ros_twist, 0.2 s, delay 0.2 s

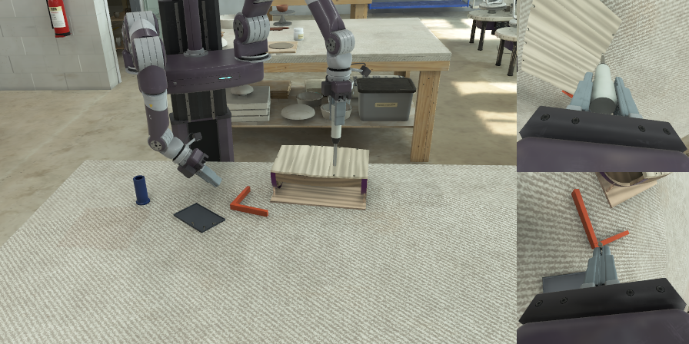R 368 -16 100, 18 69 -70, 58 50 64, 2. L 472 349 308, 0 -1 -100, 100 -5 0, 34. Base. Camera 1728 -164 841, -87 18 -46, 23 97 -4

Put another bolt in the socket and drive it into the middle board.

right_twist: {linear: {x: -0.079, y: 0.093, z: 0.025}, angular: {x: 0.68, y: 1.44, z: -1.00}}
right_gripper: {position: 0.003}
left_twist: {linear: {x: 0.000, y: 0.000, z: 0.000}, angular: {x: 0.00, y: 0.00, z: 0.00}}
left_gripper: {position: 0.024}
cmd_vel: {linear: {x: 0.000, y: 0.000}, angular: {z: 0.00}}
